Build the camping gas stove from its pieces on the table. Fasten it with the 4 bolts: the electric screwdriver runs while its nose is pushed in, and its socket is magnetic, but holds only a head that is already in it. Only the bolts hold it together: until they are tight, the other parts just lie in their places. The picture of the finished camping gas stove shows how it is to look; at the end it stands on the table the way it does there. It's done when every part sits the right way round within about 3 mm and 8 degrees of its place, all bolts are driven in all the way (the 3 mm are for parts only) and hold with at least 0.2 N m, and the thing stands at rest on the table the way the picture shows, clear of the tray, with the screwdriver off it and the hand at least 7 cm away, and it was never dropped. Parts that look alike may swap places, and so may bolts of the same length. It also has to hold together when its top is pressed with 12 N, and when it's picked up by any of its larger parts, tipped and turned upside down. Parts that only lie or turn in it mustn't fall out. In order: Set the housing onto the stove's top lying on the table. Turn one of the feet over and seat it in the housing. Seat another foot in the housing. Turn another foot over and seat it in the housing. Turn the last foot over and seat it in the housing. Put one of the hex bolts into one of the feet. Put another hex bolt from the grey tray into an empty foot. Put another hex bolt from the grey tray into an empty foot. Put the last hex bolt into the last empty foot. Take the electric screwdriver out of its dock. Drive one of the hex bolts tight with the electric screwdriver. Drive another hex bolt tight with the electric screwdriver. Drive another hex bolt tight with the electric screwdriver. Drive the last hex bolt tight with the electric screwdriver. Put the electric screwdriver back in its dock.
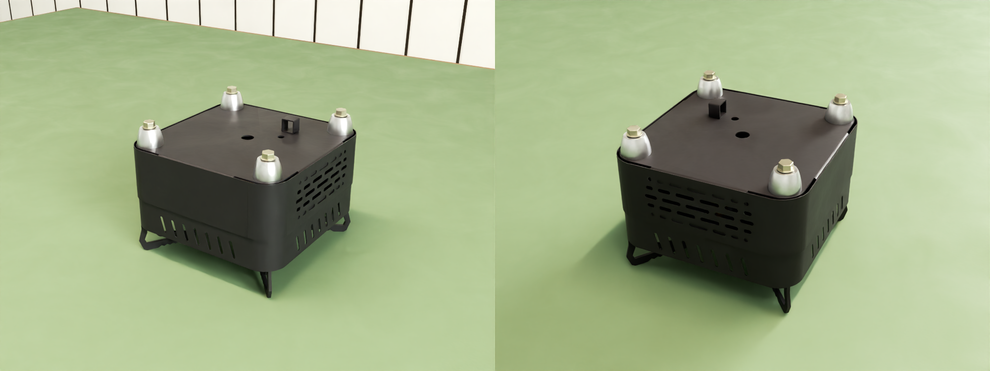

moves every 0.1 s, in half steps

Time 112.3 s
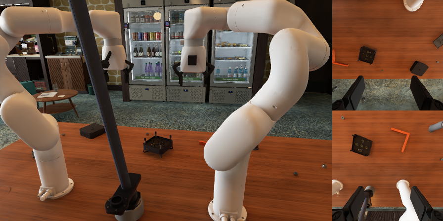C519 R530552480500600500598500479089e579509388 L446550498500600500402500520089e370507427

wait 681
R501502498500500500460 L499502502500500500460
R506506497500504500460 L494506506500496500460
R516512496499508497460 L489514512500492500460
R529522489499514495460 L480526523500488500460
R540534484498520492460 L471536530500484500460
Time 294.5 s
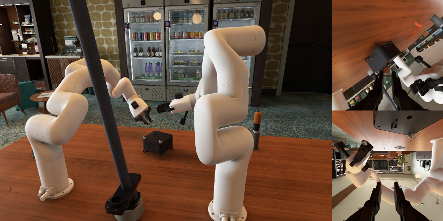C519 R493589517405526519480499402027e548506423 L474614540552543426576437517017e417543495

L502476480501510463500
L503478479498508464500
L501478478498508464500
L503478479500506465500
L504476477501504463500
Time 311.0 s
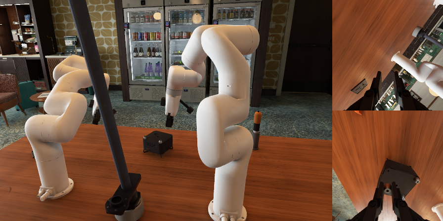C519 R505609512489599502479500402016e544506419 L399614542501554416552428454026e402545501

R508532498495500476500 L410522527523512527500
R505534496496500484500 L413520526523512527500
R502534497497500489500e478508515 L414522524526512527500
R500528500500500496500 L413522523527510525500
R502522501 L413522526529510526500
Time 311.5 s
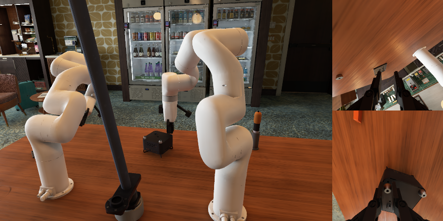C519 R506618512500600499479500402017e539508423 L374620549479569431562455436026e403539497

R503516499 L416522525529508526500e512474479
L418520526530508524500
R498502499 L414520524530508524500
L417522523529508522500
R500500500 L427524522526508520500
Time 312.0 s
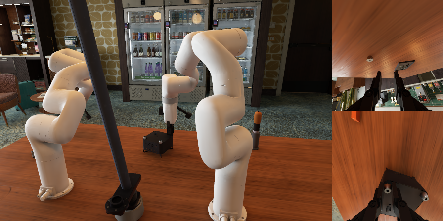C519 R506619512500600500479500402017e538508424 L352626556460577451564486425026e404533493

L442530517523506516500
L457532514519506511500
L472532509514504508500
L486530504507502504500
L495522501503502502500
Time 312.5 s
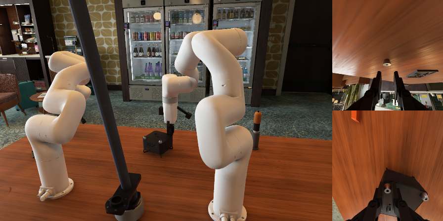C519 R506619512500600500479500402017e538508424 L343634558452579461563500422026e404534493

L498516499
L500508500
hold
hold
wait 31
R500502500
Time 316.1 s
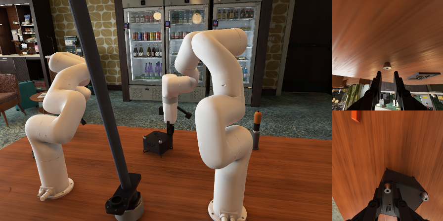C519 R506619512500600500479500402017e538508424 L342635558452579462562501422026e404534494

R500506500
R501508498
R501508498
R501506498
R501506498500500500514
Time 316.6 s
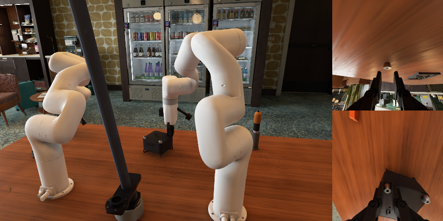C519 R506621511500600500479500402017e538508425 L342635558452579462562501422026e404534494

R500502500500500500509
hold
hold
hold
hold
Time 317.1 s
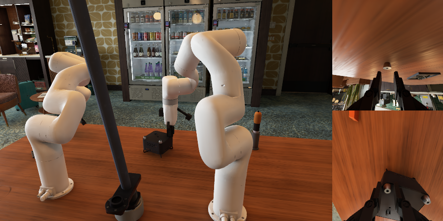C519 R506621511500600500479500402026e538508425 L342635558452579462562501422026e404534494

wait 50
L500502500
L500506500
L500510500
L500514500
L499512502
